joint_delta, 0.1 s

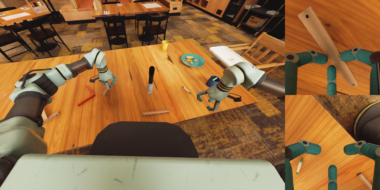R joints 74 71 -82 115 -130 102 73, 406 -380 92, 0 1 -100, -49 87 1, 46, tips 0 -31 133, 27 16 133, -26 16 132. L joints 73 38 -79 81 -137 107 81, 566 255 56, 0 0 -100, 29 96 0, 23, tips 0 24 133, 14 -10 132, -14 -10 132. Torso joints 330. Base. Camera 99 0 595, 58 1 -81, 2 -100 0

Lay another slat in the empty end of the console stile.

R500500500499500500500501t500501499i500500500m499500500 L473586525548502496561485t500496498i499503499m501502498 B500500500
